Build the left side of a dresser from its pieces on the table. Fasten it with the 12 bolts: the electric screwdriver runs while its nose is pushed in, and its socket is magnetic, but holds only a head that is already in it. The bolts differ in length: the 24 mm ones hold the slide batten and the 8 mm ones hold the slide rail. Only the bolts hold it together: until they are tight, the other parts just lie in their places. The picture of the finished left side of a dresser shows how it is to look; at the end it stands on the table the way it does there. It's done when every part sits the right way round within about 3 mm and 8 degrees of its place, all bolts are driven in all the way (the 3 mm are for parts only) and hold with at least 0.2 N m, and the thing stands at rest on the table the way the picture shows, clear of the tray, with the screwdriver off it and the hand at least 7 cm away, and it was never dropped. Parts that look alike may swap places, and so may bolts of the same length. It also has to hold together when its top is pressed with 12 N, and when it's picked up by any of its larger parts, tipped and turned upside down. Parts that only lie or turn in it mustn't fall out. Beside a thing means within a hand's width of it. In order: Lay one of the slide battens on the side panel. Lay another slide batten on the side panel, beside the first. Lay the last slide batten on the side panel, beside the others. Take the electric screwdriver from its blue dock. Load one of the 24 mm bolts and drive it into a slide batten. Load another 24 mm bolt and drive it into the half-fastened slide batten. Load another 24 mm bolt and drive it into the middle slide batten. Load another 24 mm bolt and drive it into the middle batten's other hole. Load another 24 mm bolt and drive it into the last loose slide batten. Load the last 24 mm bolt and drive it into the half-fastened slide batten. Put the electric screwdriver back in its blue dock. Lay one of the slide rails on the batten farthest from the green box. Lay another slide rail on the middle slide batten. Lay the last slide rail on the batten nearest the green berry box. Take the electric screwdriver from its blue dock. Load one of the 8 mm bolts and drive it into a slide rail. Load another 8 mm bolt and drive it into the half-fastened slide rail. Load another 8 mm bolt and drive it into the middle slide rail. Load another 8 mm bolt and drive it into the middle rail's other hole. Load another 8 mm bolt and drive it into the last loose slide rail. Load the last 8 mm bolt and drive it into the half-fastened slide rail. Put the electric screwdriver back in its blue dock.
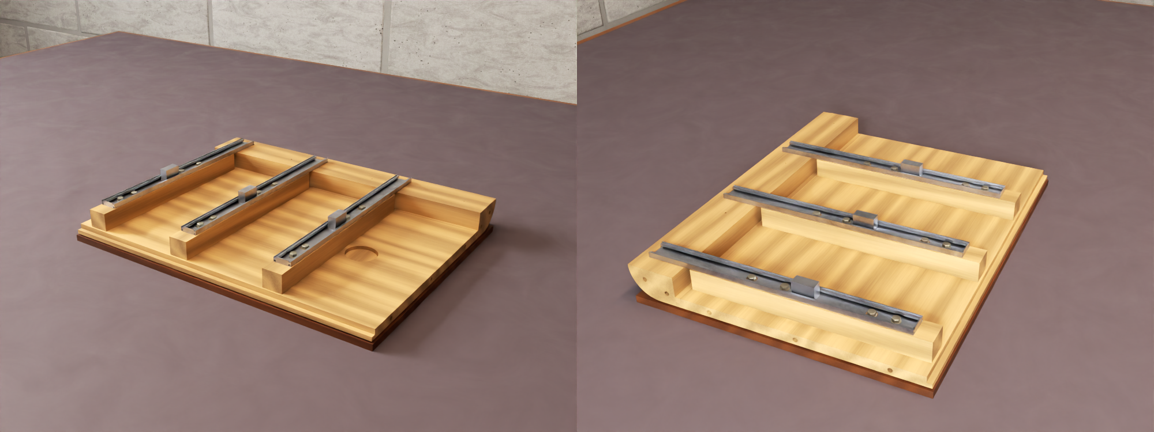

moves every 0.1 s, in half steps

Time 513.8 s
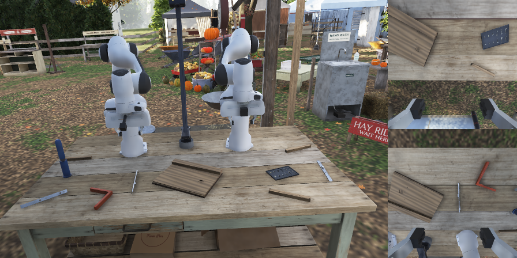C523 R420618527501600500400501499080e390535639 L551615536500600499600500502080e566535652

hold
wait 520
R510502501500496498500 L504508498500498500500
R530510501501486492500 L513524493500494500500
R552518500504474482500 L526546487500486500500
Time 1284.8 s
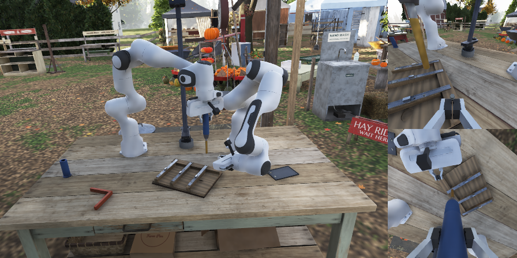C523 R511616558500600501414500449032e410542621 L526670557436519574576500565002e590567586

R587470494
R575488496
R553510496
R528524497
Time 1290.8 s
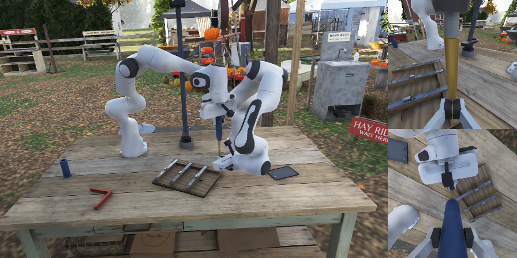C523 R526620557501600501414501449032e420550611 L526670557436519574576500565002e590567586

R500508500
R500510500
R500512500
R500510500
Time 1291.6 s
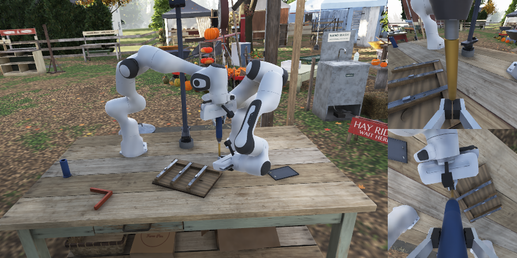C523 R526622557501600501414501449032e420550611 L526670557436519575576500565002e590567586

hold
R500504500
R498498500
R498498498
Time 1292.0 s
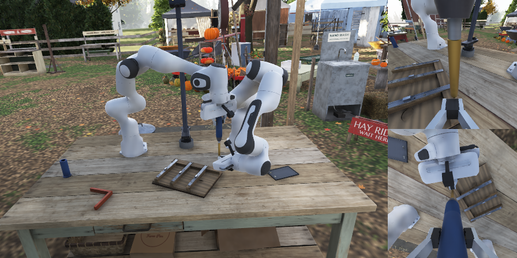C523 R526621557501600502414502449032e421550611 L526670557436519574576500565000e590567586

hold
R500498500500500500500 L500500500
hold
hold
hold
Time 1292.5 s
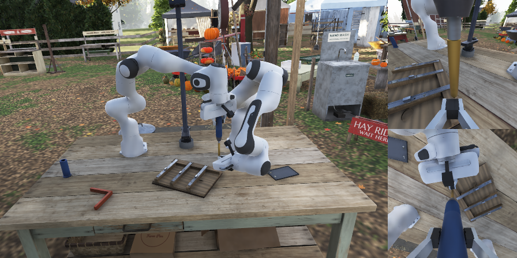C523 R526621557501600502414502449032e420550611 L526670557436519575576500565000e590567586

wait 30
L500500500500500500514
hold
hold
hold
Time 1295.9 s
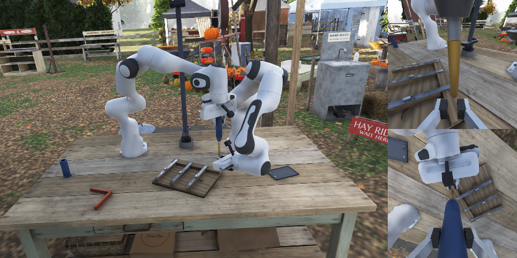C523 R526621557501600502414502449032e420550611 L526670557436519574576500565014e590567586

hold
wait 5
R500496500 L505498494
R500494500 L516496482
R493492505 L531496473492502503500
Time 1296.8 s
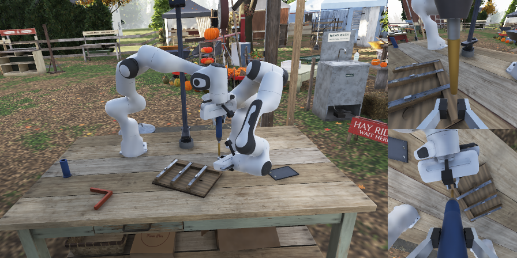C523 R526621557501600502414502449032e420550611 L526669556436519575576500565014e591567586

R481492512 L546498469476504513500
R458494511 L553500474461508522500
R432504500 L556506484453512525500
R411512484 L549508493449516526496
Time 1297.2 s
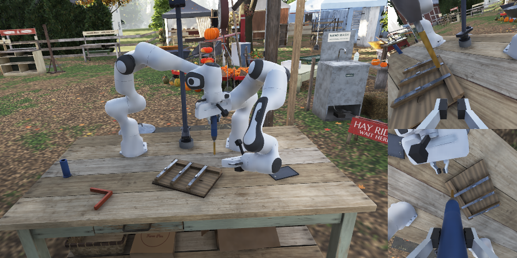C523 R517620558501600501414502449032e415545616 L538670550437529572578526557014e594566589

R404520473 L545510497447518526500
R403522469500500502500 L543508497447520526500
R405520469 L538510500449522524506
R405518467 L536510502449522522514
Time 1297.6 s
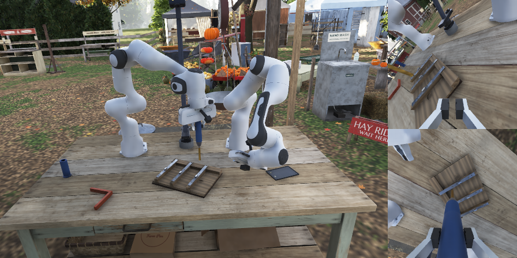C523 R497625552501600501414502449032e406540623 L547672550440544567575560528009e597561594

R403518467 L536510502449524522500e511480529
R401520467498502500500 L536510500451528523497
R405520469 L534510502451530521500
R413524472 L532508502452530519500
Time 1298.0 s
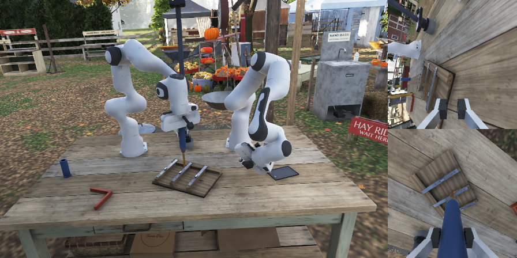C523 R476630545502600500414502449032e401538629 L554674550444557560565575488010e598557600

R426532476500500502500 L532510502452532519500
R447538484 L532510502454534517500
R473536491 L532510502454536517500
R492526497 L534508502454538515500
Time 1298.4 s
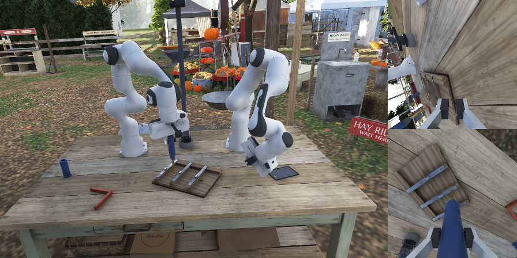C523 R465638541501600500414501449032e399537629 L561676550450570551546571447010e598553606

R500512500 L532508502456540513500
L530508501458540511500
L532510502458542511500
R500498500 L532508502458544511500
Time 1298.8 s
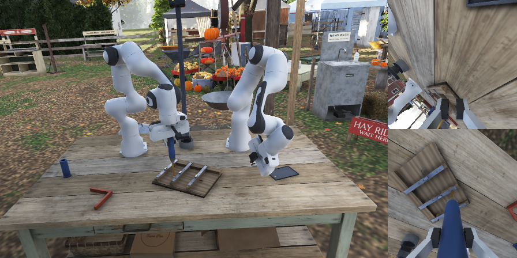C523 R465639541501600500414501449032e400538628 L568678550456580541518552417010e598550612

L534508502459544509500e503488527
L534508502461544506500
L534510502463546504500
L532508502463548504500
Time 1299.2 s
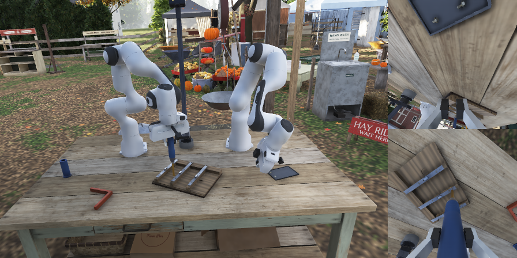C523 R465639541501600500414501449032e400538628 L575680551464588530484525405010e598547617

L534510502464550502500
L536508502466550500500
L538508502466550498500
L538510502468550496500
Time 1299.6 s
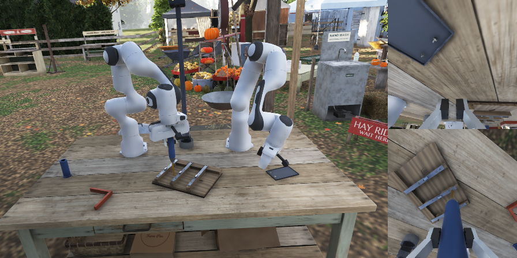C523 R465639541501600500414501449032e400538628 L583682551472594517448501414010e598546621

L538512502470552495500
L540514501471552493500
L544516501471552491500
L544520503473550491500
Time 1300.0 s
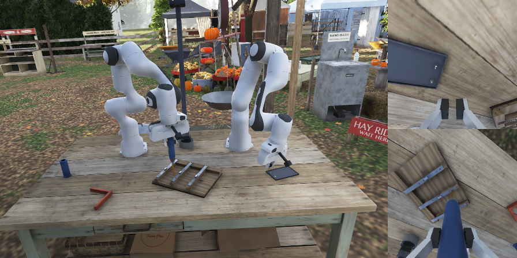C523 R465639541501600500414501449032e400538628 L592685551482598505419488443010e601546623

L542524503477546491500
L534528502483536492500
L520530502491520493500
L508524501
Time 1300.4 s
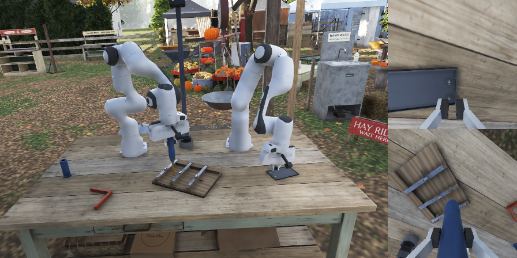C523 R465639541501600500414501449032e400538628 L599690552487599497406487469010e606550621

L500512500
L500504500500500500500
L500500500
hold
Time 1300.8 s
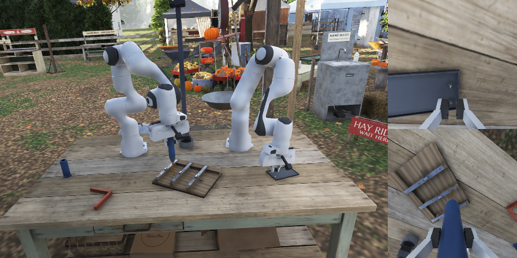C523 R465639541501600500414501449032e400538628 L599692552488599496406487469010e607551620

hold
hold
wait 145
R500500500 L500504500
R498504500 L498514498498498500500
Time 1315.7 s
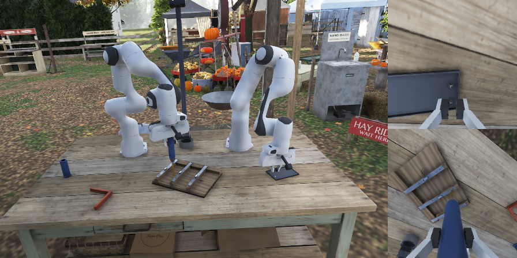C523 R465639541501600500414501449032e400538628 L599692552488599496406487469010e607551620

R498510500 L498522498498496500500
R498512500 L500526500500496500500
R500512500 L500522500
R500510500 L500514500500498500500
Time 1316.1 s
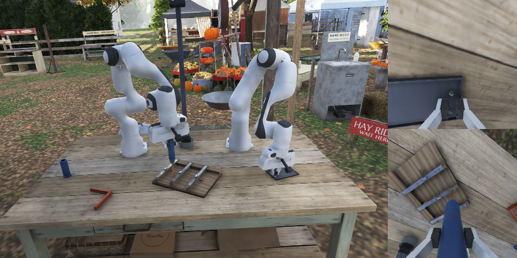C523 R464642541501600500414501449032e400538627 L599697552488599496407487467010e609554615

R500508500 L500508500
R500506500 L502504500
R500504500 L500504500
R500502500
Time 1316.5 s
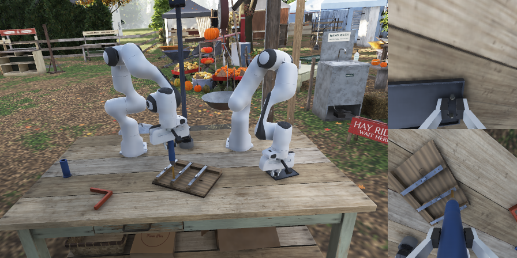C523 R464644541501600500414501449032e400538626 L599698551488599495407487466010e609555614

R500502500 L500502500500500500503
R500502500
R500504500
R500504500 L500500500500500500495
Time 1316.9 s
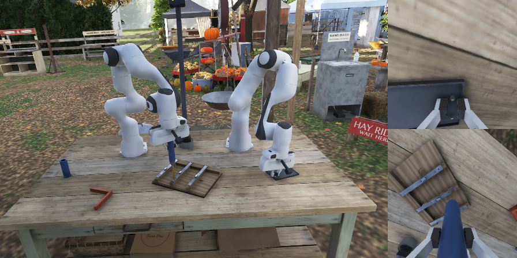C523 R464645541501600500414501449032e400538625 L599698551488599495407487466013e610555614

R500504502
R500504500 L502500500
L506500501
R498506500 L508500503500500500497
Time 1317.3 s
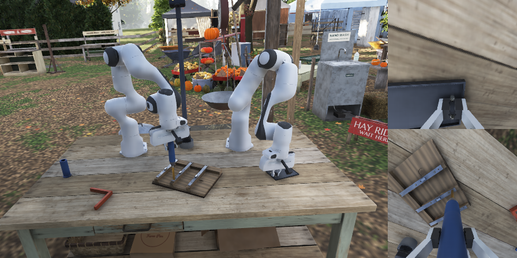C523 R464645541501600500414501449032e400539625 L599698551488599495407487466007e610555614

L508500503
L506500501
R500498500 L500502500500500500504
hold
